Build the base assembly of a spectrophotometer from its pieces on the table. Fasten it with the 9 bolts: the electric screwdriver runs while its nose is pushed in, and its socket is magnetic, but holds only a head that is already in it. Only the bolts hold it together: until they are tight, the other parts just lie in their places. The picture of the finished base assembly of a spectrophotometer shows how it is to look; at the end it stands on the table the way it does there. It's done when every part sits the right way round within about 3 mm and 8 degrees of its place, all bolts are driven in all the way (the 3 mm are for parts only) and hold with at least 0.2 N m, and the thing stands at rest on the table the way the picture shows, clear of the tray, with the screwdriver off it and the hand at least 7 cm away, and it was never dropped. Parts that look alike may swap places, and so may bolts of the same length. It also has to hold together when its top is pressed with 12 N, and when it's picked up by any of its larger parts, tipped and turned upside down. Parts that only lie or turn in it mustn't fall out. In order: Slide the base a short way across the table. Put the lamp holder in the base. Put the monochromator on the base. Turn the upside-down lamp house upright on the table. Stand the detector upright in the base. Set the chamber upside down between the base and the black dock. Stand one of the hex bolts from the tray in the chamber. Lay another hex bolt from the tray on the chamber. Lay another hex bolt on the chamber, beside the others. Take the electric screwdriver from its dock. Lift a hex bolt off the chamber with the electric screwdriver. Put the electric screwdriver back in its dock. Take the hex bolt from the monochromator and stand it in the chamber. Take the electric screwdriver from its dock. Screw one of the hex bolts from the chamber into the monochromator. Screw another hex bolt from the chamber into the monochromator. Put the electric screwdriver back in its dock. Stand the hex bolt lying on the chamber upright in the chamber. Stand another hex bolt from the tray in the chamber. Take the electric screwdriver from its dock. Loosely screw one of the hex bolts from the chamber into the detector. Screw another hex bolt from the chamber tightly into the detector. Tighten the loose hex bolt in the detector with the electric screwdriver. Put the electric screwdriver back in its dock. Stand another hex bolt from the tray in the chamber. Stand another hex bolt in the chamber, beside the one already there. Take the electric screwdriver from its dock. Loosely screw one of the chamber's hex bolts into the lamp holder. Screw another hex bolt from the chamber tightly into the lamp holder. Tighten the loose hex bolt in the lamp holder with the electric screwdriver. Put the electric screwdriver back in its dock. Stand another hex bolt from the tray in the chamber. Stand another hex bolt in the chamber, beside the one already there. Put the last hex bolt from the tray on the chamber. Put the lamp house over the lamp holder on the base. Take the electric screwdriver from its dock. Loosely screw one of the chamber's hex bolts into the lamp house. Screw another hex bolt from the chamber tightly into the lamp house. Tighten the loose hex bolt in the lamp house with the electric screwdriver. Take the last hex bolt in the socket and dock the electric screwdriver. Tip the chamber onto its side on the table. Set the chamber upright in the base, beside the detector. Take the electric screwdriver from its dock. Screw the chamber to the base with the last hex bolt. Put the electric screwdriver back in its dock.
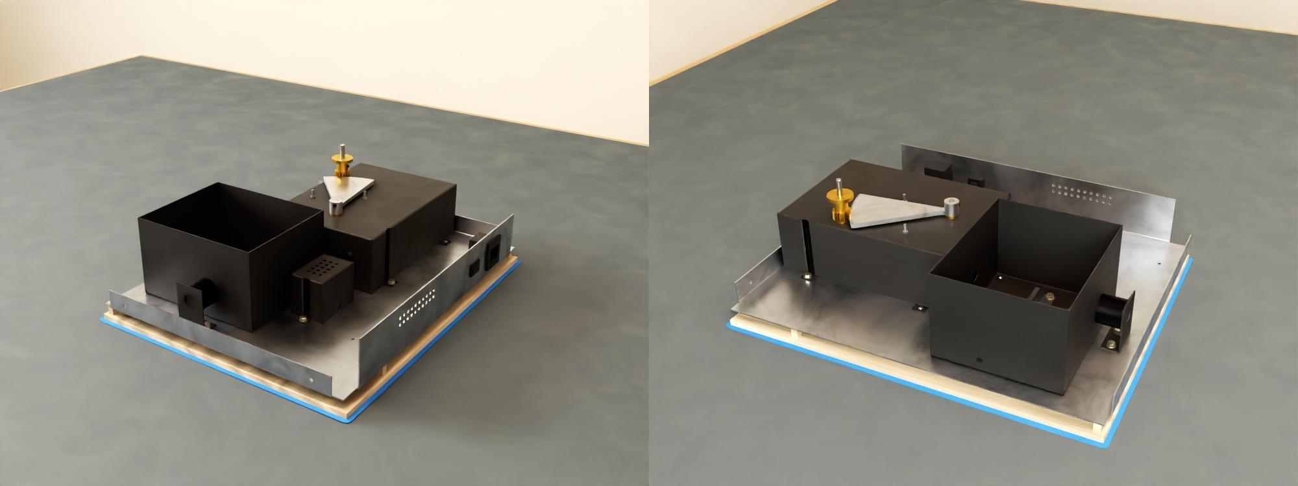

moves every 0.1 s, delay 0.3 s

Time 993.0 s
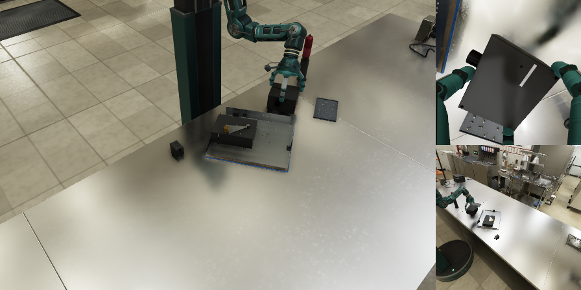C544 R572713554499600501533500594124t500439654i565538653m436537653e524664607

Ri450488499m550485498
Ri451488499m550485498
Ri451488499m550485498
Ri450488499m550485498
Ri450488499m550485498
Ri450488499m550485498
Ri450488499m550485498
Ri450488499m550485498
Ri450488499m550485498
Ri450488499m550485498
Ri450488499m550485498
Ri450488499m550485498
Ri450488499m550485498
Ri450488499m550485498
Ri450488499m550485498
Ri450488499m550485498
Ri450488499m550486498
Ri450488499m550486498
Ri450488499m551486498
Rt500510500i450488499m551486498
Ri450488499m551486498
Ri450488499m551486498
R500500500i450488499m551486498
R500503500499499501500i450488499m551486498
R500504500i450488499m551486498
R500504500i451488499m551486497
R500503499i451488499m551486497
R500503499i451488499m551486497
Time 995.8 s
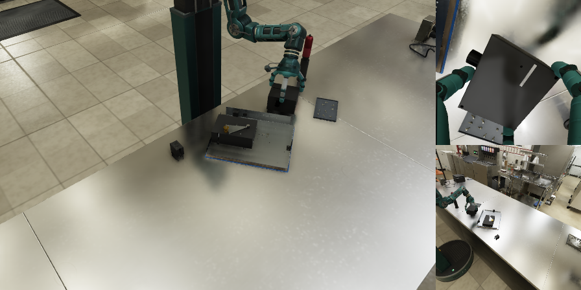C544 R572714554498600500533501595124t500438654i565538653m436537653e524664607

R500502500i451488499m551486497
Ri451488499m551486497
Ri450488499m551486497
Ri451488499m551486497
